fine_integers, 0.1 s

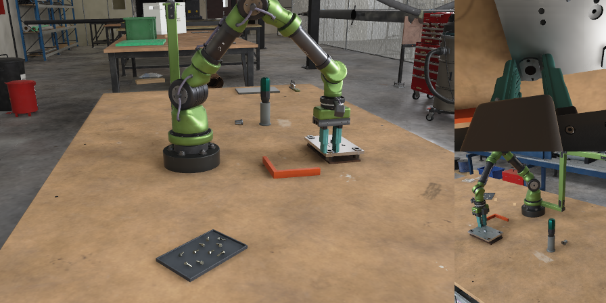R 403 -74 804, 0 0 -100, 100 3 0, 27. Camera -70 -1216 1199, 14 94 -32, 99 -15 -2
40284,-7400,80411,21854,22551,-5,2703

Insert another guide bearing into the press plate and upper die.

40277,-7393,80503,21849,22538,33,3403
